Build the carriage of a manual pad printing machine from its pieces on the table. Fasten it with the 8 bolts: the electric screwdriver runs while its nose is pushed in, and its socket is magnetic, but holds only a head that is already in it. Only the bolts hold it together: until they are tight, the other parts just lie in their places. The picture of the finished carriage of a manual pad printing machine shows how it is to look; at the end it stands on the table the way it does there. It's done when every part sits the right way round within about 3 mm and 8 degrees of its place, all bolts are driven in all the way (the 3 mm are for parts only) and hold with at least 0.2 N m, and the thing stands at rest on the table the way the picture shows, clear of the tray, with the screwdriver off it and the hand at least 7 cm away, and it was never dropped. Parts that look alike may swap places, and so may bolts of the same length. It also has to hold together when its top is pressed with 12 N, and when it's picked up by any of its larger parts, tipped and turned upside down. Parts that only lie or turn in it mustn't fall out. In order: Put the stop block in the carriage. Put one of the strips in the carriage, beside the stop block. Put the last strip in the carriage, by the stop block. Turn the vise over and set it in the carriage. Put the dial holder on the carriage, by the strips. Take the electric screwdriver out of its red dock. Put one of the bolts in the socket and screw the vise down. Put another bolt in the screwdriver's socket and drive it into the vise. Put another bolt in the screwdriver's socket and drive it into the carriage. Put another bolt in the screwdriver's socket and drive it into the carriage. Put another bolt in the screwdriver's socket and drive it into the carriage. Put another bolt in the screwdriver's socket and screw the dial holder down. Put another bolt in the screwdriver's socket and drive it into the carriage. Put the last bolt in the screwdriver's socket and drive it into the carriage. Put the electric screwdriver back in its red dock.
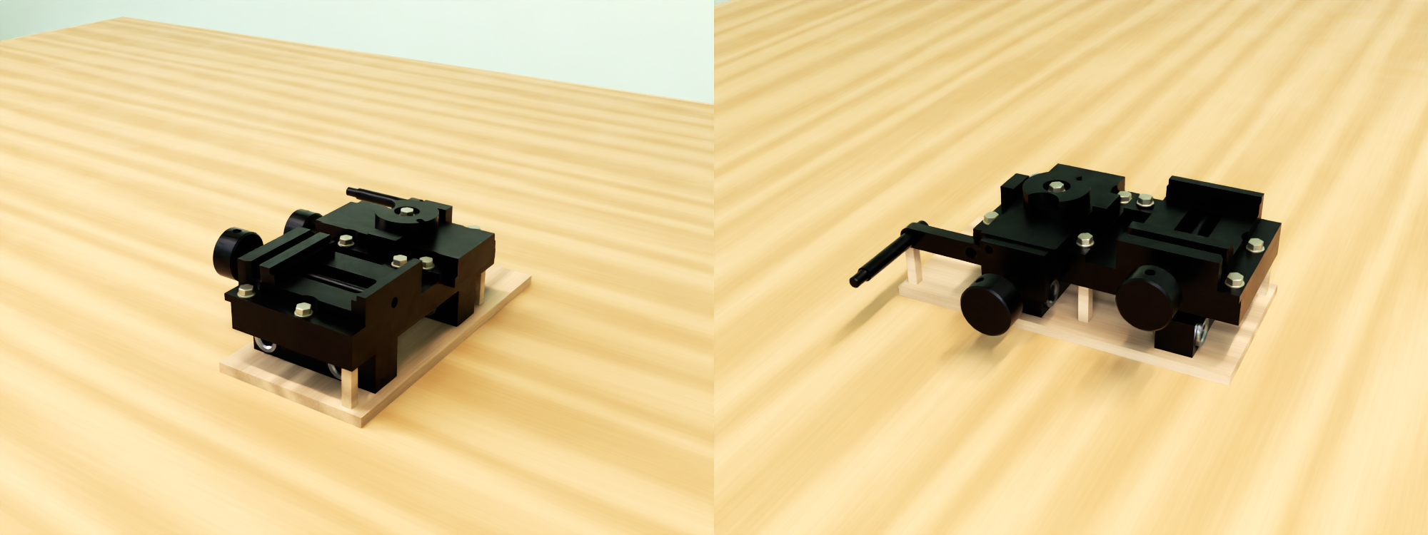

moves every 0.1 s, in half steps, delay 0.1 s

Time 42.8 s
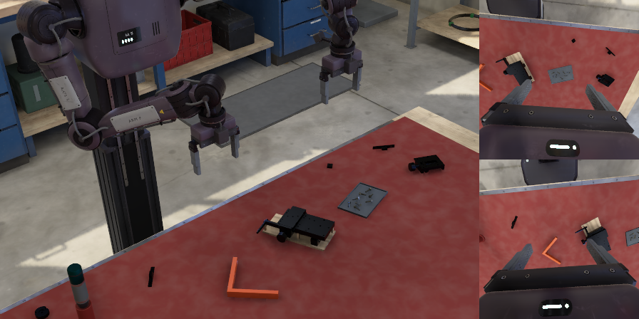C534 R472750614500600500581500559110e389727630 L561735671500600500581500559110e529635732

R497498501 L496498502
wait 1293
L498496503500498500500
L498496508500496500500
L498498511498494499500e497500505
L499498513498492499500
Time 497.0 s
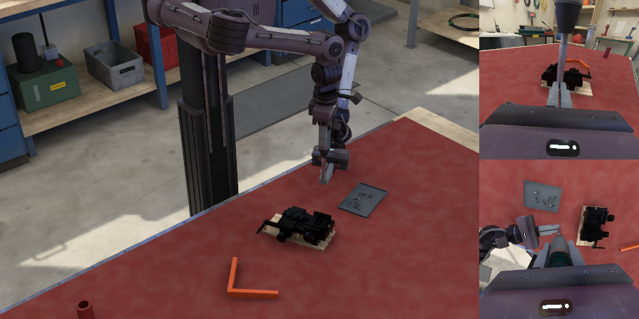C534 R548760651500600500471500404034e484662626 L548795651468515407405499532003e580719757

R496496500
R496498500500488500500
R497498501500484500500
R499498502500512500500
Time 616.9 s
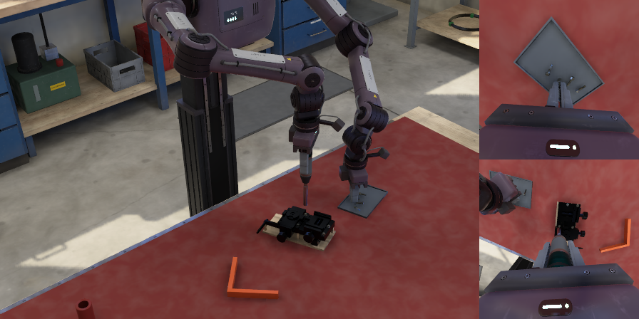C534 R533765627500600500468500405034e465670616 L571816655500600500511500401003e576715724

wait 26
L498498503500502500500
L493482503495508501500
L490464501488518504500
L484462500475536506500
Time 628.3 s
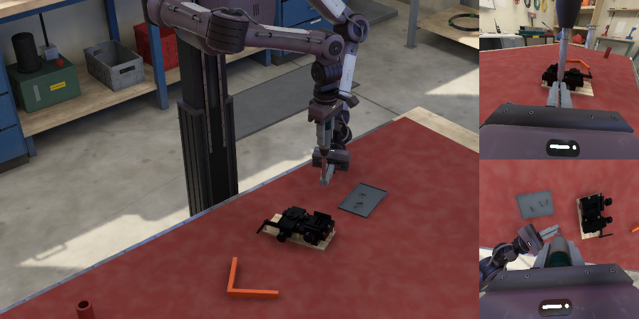C534 R548759650500600499438499421034e484661626 L548795650468515406405500532003e579720757

R498498503
R497502501
R497504501
R497502501
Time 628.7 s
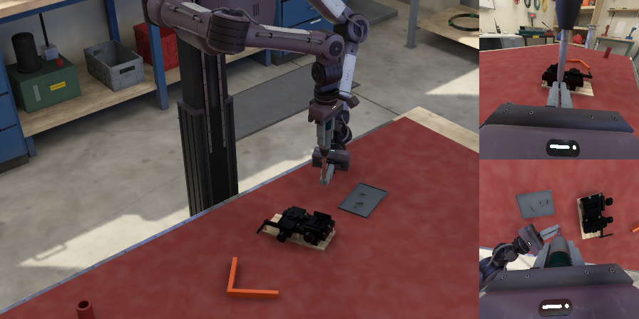C534 R549760650500600499438499421034e485662627 L548795650468515406405500532003e579720757

R497500501501492498500 L497498501
R497498501501486498500
R497496501500506500500
R498496503500526500500
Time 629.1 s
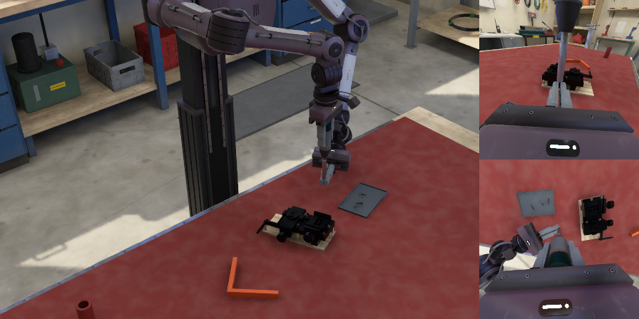C534 R549760650500600499440499420034e485662627 L548795650468515406405500532003e579720757

R496498502500504500500
R496498502501478498500
R495496501501496498500
R493496500500522500500
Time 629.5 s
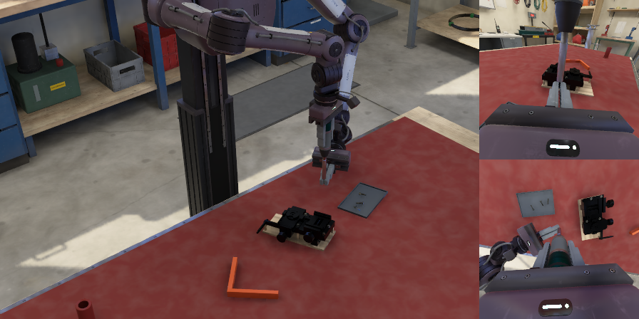C534 R548760651500600499440499420034e484662626 L548795650468515406405500532003e579720757

R494498499500504500500e502496501
R497498498502478501500
R497498501500496500500
R496498502500524500500
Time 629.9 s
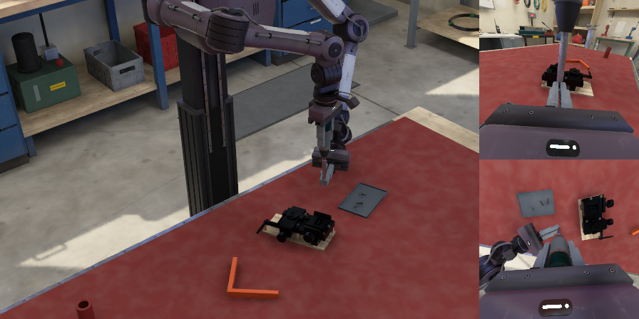C534 R548760650500600500442500419034e484661626 L548795650468515406405500532003e579720757

R499498502500514500500
R499498502500492500500
R497498501500490500500
hold
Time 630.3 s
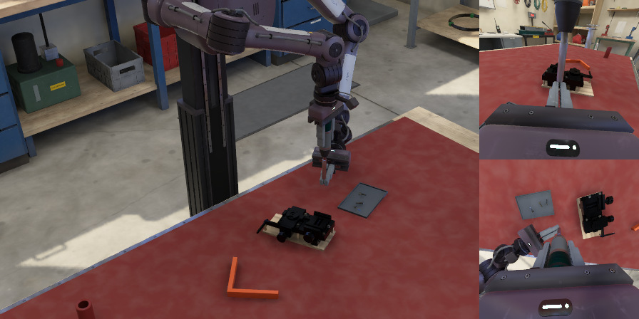C534 R549760650500600499438499422034e485662627 L548795650468515406405500532003e579720757

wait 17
L497498501500500500514
L497498501500500500513
hold
hold
hold
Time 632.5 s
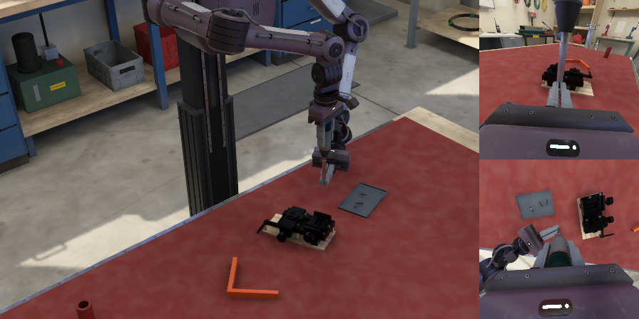C534 R548760650500600499438500422034e485662627 L548795650468515406405500532008e579720757

hold
hold
hold
hold
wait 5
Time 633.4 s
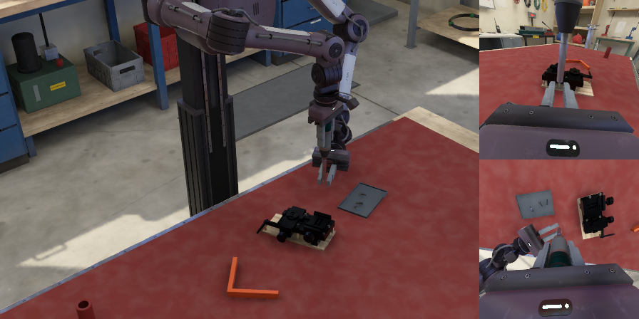C534 R549760650500600499438500422034e485662627 L548795650468515406405500532016e579720757

hold
hold
hold
hold
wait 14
